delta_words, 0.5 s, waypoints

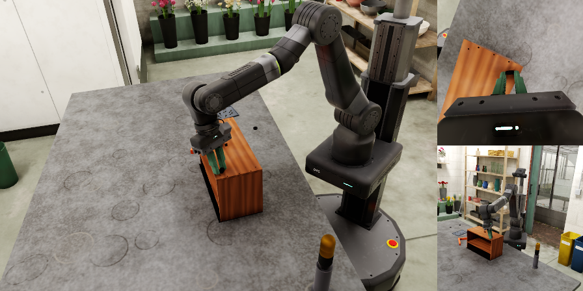R -52 671 813, 17 97 -19, -72 -1 -70, 17. Base. Camera 867, -5 59 81, 100 8 0

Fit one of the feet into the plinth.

R right 1 up 7 tipaway 0 close 17
